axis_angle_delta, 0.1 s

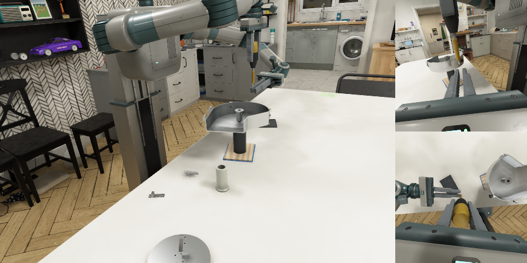R 458 205 349, -1 1 -100, -23 -97 0, 36. L 459 222 200, -18 -97 -16, -98 19 0, 10. Base. Camera 925 -927 563, -52 74 -42, 83 55 -8

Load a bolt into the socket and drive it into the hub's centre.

right position: 0.8 -4.7 0.6; rotation: -0.01 0.01 -1.00 9.5; gripper: 0.0
left position: 0.3 1.3 -0.7; rotation: 0.87 0.40 0.29 3.5
base: 0.0 0.0 0.0
